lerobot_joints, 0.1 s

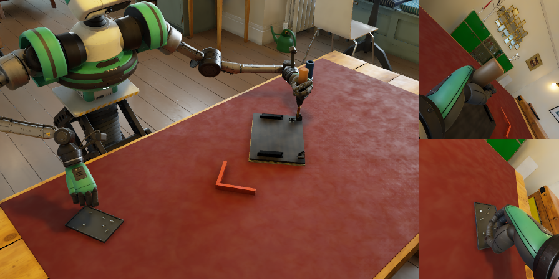R joints 43 81 -55 129 36 -62 70, 448 -293 801, -1 0 -100, 99 -17 -1, 0, tips 17 41 107, 19 50 108, 6 44 65, -10 42 58, -22 41 52. L joints 35 43 27 44 112 -80 -1, 549 525 936, 32 -95 1, -95 -32 -1, 0, tips 14 -47 121, 23 -44 123, 5 -46 123, -9 -34 66, -21 -36 66. Torso joints 206. Base. Camera 1409 -653 1720, -62 54 -58, 66 75 0
{"right_j1.pos": 42.6, "right_j2.pos": 81.4, "right_j3.pos": -54.9, "right_j4.pos": 129.4, "right_j5.pos": 35.5, "right_j6.pos": -61.7, "right_j7.pos": 69.7, "right_grip.pos": 0, "right_thumb_x.pos": 17.1, "right_thumb_y.pos": 41.3, "right_thumb_z.pos": 106.5, "right_index_x.pos": 19.5, "right_index_y.pos": 50.1, "right_index_z.pos": 107.7, "right_middle_x.pos": 6.1, "right_middle_y.pos": 44.4, "right_middle_z.pos": 64.5, "right_ring_x.pos": -10.4, "right_ring_y.pos": 41.8, "right_ring_z.pos": 57.5, "right_little_x.pos": -21.5, "right_little_y.pos": 41.1, "right_little_z.pos": 52.2, "left_j1.pos": 35.0, "left_j2.pos": 43.4, "left_j3.pos": 27.1, "left_j4.pos": 44.1, "left_j5.pos": 112.3, "left_j6.pos": -80.5, "left_j7.pos": -1.0, "left_grip.pos": 0, "left_thumb_x.pos": 14.1, "left_thumb_y.pos": -47.1, "left_thumb_z.pos": 121.1, "left_index_x.pos": 23.2, "left_index_y.pos": -43.6, "left_index_z.pos": 123.4, "left_middle_x.pos": 4.9, "left_middle_y.pos": -46.2, "left_middle_z.pos": 123.1, "left_ring_x.pos": -8.7, "left_ring_y.pos": -33.8, "left_ring_z.pos": 65.7, "left_little_x.pos": -21.1, "left_little_y.pos": -35.8, "left_little_z.pos": 65.9, "t1.pos": 206.5, "forward.pos": 0.0, "left.pos": 0.0, "turn_left.pos": 0.0}

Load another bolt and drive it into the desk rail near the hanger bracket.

{"right_j1.pos": 42.7, "right_j2.pos": 81.3, "right_j3.pos": -54.9, "right_j4.pos": 129.4, "right_j5.pos": 35.6, "right_j6.pos": -61.8, "right_j7.pos": 69.7, "right_grip.pos": 0, "right_thumb_x.pos": 20.1, "right_thumb_y.pos": 56.2, "right_thumb_z.pos": 96.5, "right_index_x.pos": 22.3, "right_index_y.pos": 37.1, "right_index_z.pos": 97.7, "right_middle_x.pos": 6.1, "right_middle_y.pos": 44.4, "right_middle_z.pos": 64.4, "right_ring_x.pos": -10.6, "right_ring_y.pos": 41.8, "right_ring_z.pos": 57.4, "right_little_x.pos": -21.3, "right_little_y.pos": 40.7, "right_little_z.pos": 52.9, "left_j1.pos": 34.5, "left_j2.pos": 43.1, "left_j3.pos": 27.6, "left_j4.pos": 44.9, "left_j5.pos": 112.6, "left_j6.pos": -80.3, "left_j7.pos": -0.6, "left_grip.pos": 0, "left_thumb_x.pos": 14.1, "left_thumb_y.pos": -65.1, "left_thumb_z.pos": 112.1, "left_index_x.pos": 17.9, "left_index_y.pos": -31.5, "left_index_z.pos": 116.3, "left_middle_x.pos": 4.9, "left_middle_y.pos": -35.4, "left_middle_z.pos": 116.2, "left_ring_x.pos": -9.2, "left_ring_y.pos": -37.0, "left_ring_z.pos": 60.3, "left_little_x.pos": -20.8, "left_little_y.pos": -39.3, "left_little_z.pos": 58.6, "t1.pos": 206.3, "forward.pos": 0.0, "left.pos": -0.1, "turn_left.pos": 0.0}
